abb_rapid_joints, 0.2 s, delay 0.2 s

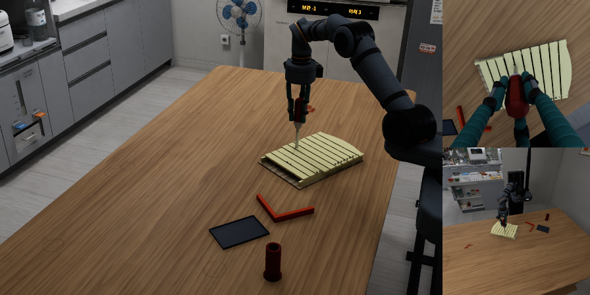R joints 9 30 47 61 -26 85 120, 578 -322 162, -1 -2 -100, -4 -100 2, 32. Torso joints 710. Base. Camera 192 1249 945, 34 -80 -49, -92 -39 -2
MoveAbsJ [8.8,30.0,47.3,60.9,-25.7,84.7,119.6], vmax, fine, tool0;
g_MoveTo 32.4;
Set_torso [709.9];
Set_base [0.0,0.0,0.0];

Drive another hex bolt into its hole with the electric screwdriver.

MoveAbsJ [9.9,28.3,48.8,58.2,-26.2,86.1,119.6], vmax, fine, tool0;
g_MoveTo 19.8;
Set_base [0.0,0.2,0.0];
